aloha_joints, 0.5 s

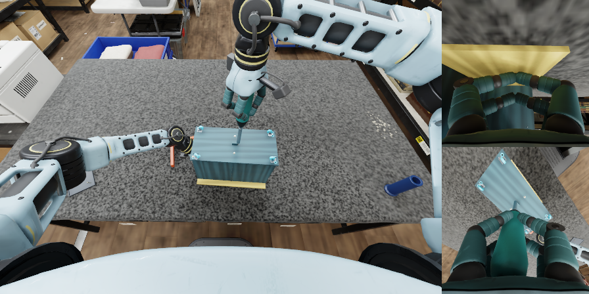R joints 101 28 -86 103 -81 96 121, 435 -53 1111, 4 0 -100, -70 71 -3, 5, tips 22 -11 128, 19 11 128, -19 4 126, -19 -8 127. L joints 58 29 -98 71 -62 38 11, 463 21 775, -5 -67 -74, 100 -6 0, 0, tips 19 6 108, 19 -6 107, -19 -6 108, -19 6 108. Torso joints 751. Base. Head 0 58. Camera 124 0 1437, 53 0 -85, 0 -100 0
[1.013, 0.512, -1.710, 1.234, -1.074, 0.663, 0.195, 0.00, 0.019, 0.006, 0.108, 0.019, -0.006, 0.107, -0.019, -0.006, 0.108, -0.019, 0.006, 0.108, 1.759, 0.485, -1.494, 1.790, -1.415, 1.679, 2.112, 0.05, 0.022, -0.011, 0.128, 0.019, 0.011, 0.128, -0.019, 0.004, 0.126, -0.019, -0.008, 0.127, 0.751, 0.000, 0.000, 0.000, 0.001, 1.013]

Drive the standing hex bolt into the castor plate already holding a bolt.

[1.013, 0.512, -1.710, 1.235, -1.075, 0.662, 0.195, 0.00, 0.019, 0.004, 0.106, 0.019, -0.002, 0.105, -0.019, -0.002, 0.105, -0.019, 0.002, 0.105, 1.760, 0.485, -1.493, 1.793, -1.415, 1.679, 2.114, 0.00, 0.018, 0.008, 0.118, 0.019, -0.020, 0.107, -0.019, -0.020, 0.109, -0.019, 0.018, 0.109, 0.752, 0.000, 0.000, 0.000, 0.000, 1.013]
